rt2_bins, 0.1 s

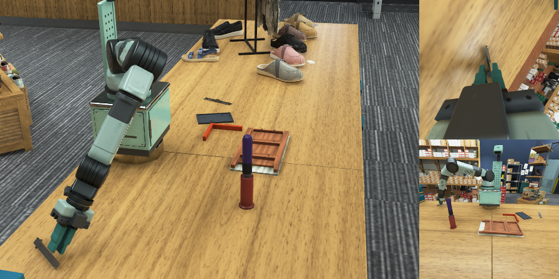R 14 -640 36, -35 -45 -82, -51 -64 58, 16. Camera 688 -1697 901, -21 88 -43, 97 23 -1

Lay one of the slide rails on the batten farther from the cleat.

0 126 126 124 128 128 128 211
